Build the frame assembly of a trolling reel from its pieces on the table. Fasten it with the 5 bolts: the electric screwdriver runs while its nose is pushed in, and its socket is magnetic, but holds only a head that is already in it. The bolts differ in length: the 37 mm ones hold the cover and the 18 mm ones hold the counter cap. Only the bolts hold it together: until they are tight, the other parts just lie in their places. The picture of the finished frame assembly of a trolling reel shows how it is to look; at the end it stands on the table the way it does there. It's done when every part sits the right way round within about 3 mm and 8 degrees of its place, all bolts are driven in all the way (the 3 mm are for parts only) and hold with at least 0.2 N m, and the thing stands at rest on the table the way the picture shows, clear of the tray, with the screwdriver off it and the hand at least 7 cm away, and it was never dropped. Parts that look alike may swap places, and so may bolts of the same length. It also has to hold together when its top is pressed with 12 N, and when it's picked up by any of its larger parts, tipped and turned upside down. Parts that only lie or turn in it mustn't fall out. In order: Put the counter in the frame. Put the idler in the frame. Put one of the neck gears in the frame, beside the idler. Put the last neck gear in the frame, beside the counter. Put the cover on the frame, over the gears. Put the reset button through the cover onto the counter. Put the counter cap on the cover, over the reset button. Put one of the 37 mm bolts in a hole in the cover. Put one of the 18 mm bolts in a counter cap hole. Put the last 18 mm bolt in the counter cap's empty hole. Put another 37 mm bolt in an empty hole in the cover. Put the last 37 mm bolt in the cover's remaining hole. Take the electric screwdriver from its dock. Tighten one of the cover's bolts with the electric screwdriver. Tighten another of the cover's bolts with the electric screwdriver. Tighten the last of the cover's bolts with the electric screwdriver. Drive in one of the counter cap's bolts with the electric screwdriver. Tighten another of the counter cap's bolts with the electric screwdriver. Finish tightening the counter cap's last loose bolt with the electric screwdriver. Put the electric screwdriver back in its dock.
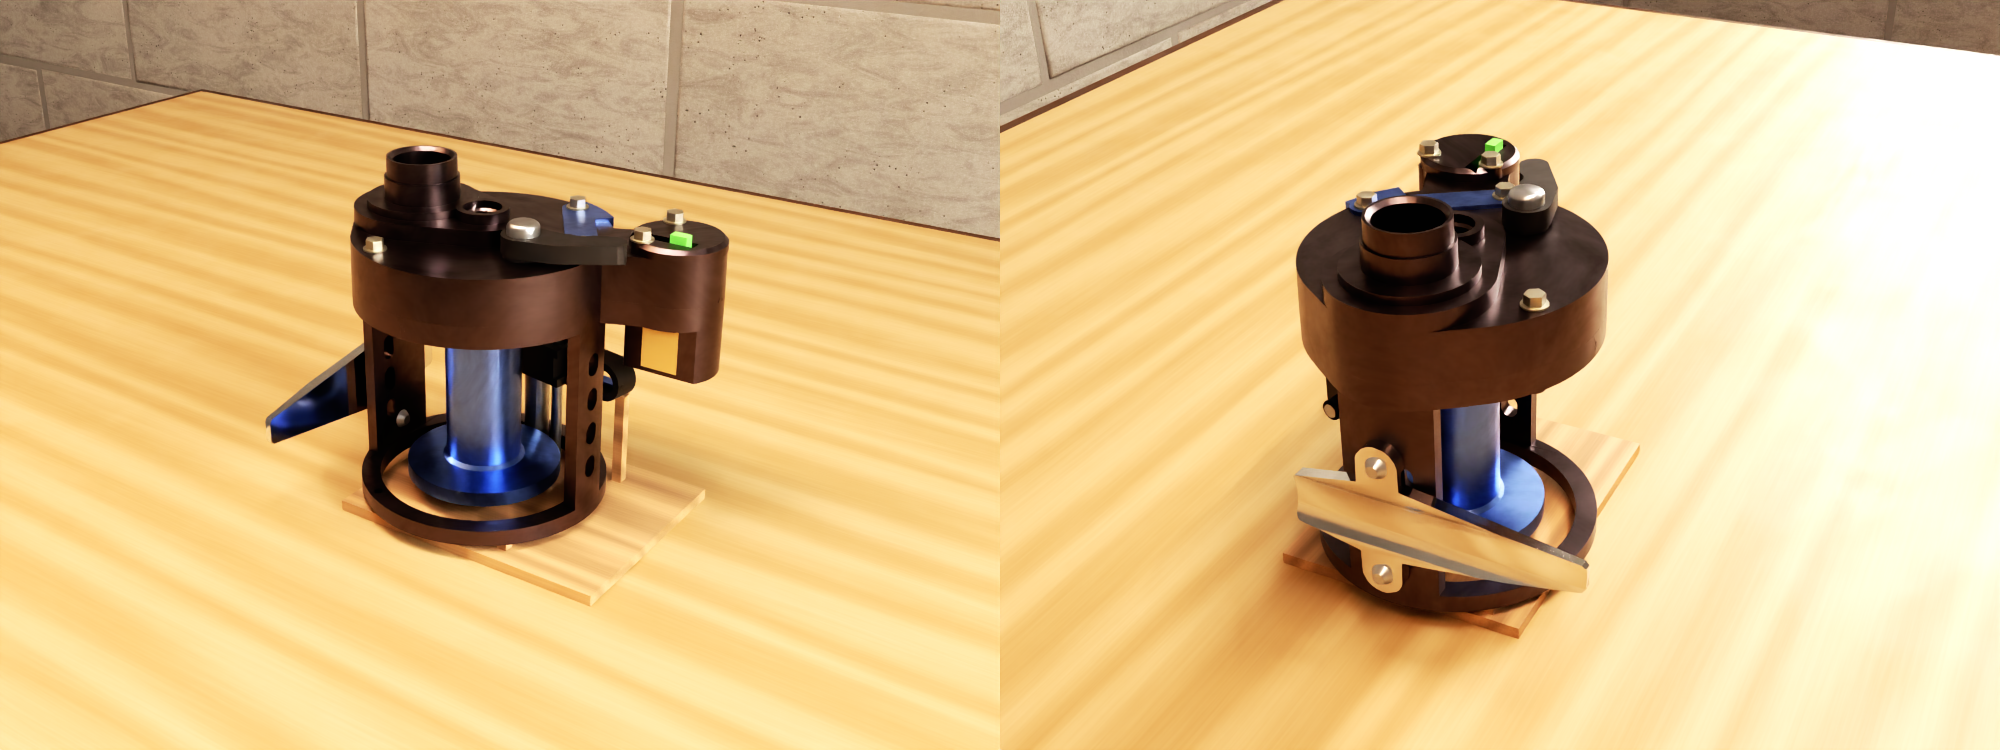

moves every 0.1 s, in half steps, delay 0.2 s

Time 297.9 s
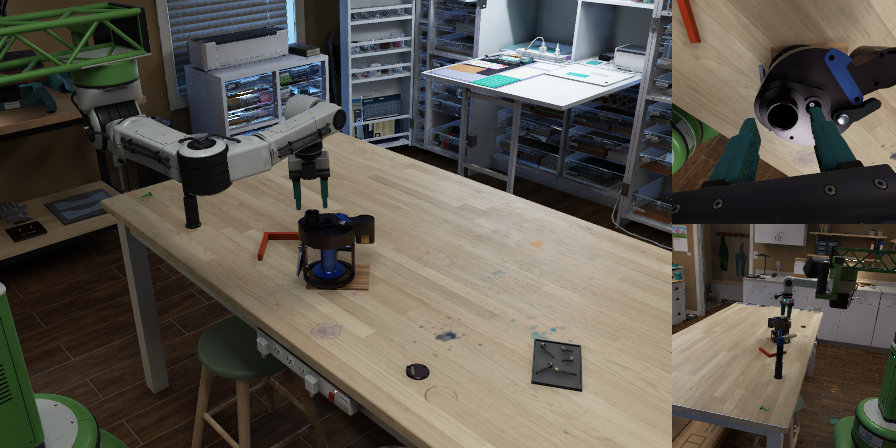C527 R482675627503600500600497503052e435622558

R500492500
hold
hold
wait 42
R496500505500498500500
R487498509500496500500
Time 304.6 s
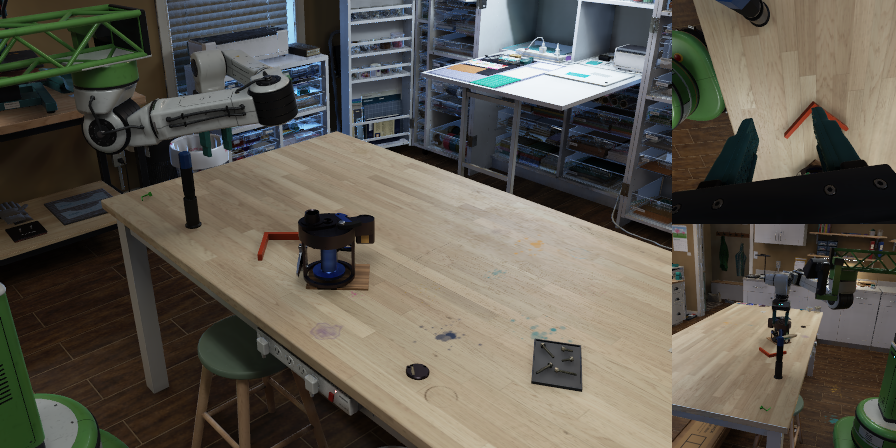C527 R415663691502600500570499571056e463609621

R418496575500474500500
R418498575500474500500
R420502574501474502500
R423512572501476502500
R427524570501476502500e454520603
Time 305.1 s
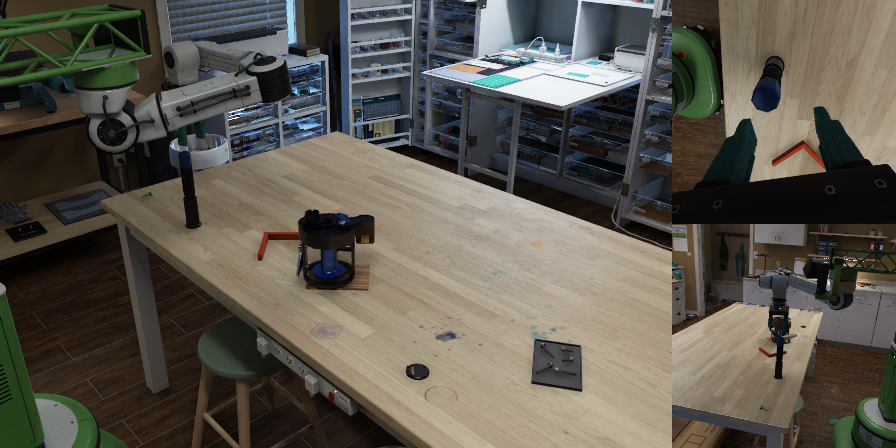C527 R394662710501600500552500586060e459606655

R428536567500476500500
R430550564500478500503
R430562559503478501500
R434564559503480501500
R437566560501480502496
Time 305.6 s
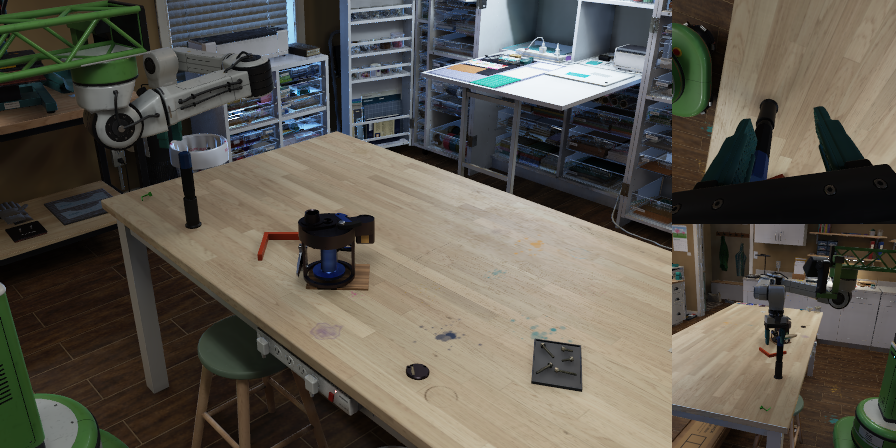C527 R375671728501600499533501594060e446610682

R439566559501480502500
R441566558503480501500
R439566559502480499507
R436566558500480500500
R439566554501480502500
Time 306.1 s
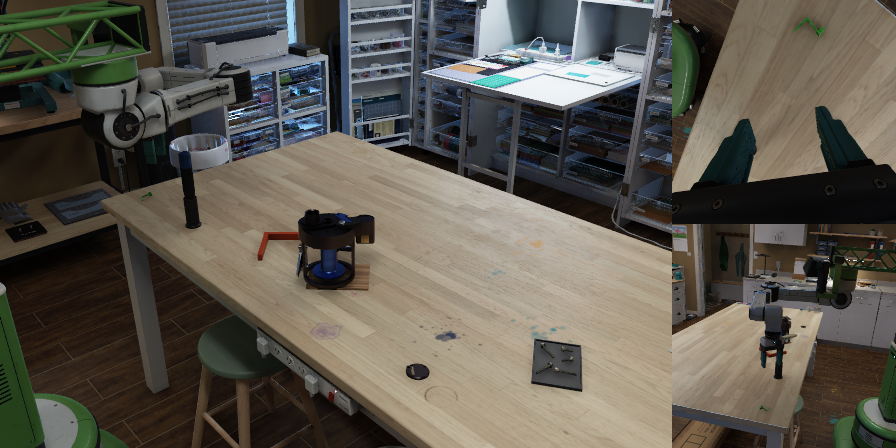C527 R359688743500600500515500599060e430621699

R447564550501482502500
R460560543503486501500
R468552534503490501500
R479544523503492501500
R489534513
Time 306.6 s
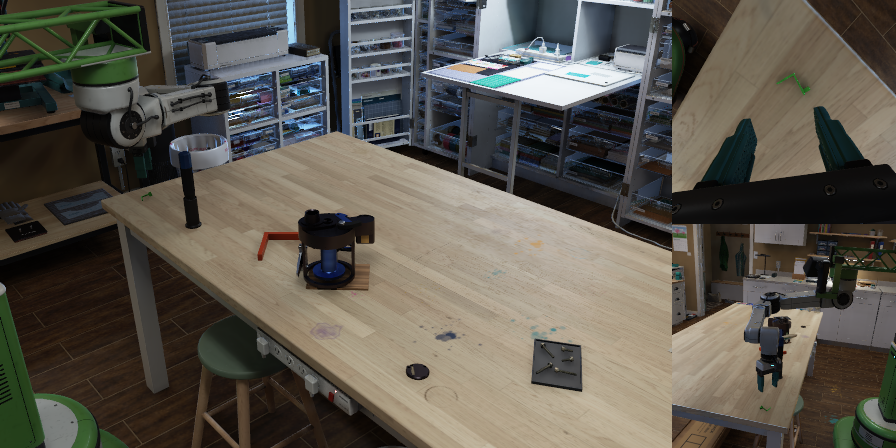C527 R345705756500600500499500600060e413631710

R496522505500498500500
hold
R500502500
hold
hold
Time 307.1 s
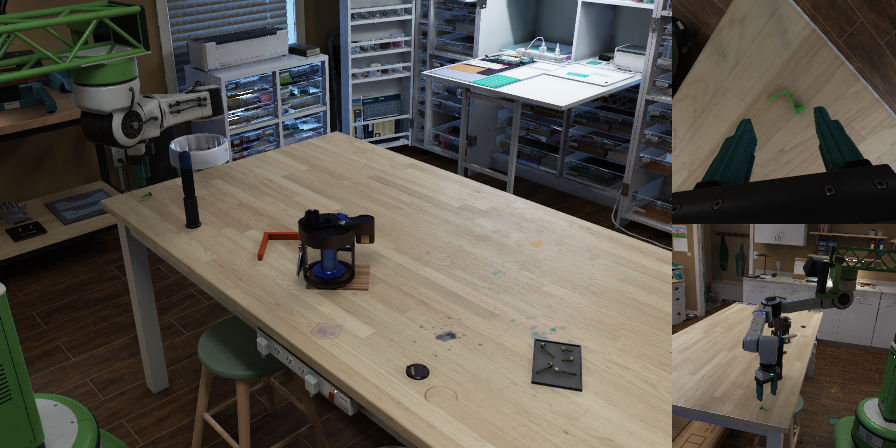C527 R343712759500600500496500600060e408635711

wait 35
R500500500500502500492
R501500502500506500500
R500502504500514500485
R498504505500526500500
R499506507500536500477e497514499
R501510511500550500500
